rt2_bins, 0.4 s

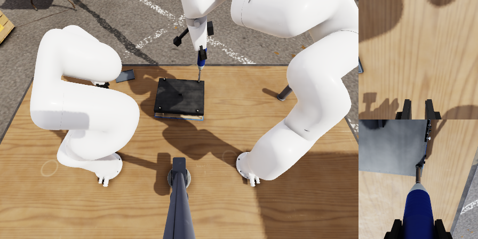R 501 -103 275, 1 -26 -96, 100 4 0, 36. L 420 364 152, 1 0 -100, -100 -10 -1, 15. Head 0 63. Camera -97 0 788, 45 0 -89, 0 -100 0

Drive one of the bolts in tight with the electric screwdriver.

0 128 127 124 128 128 128 254 128 128 128 128 128 128 211 128 128
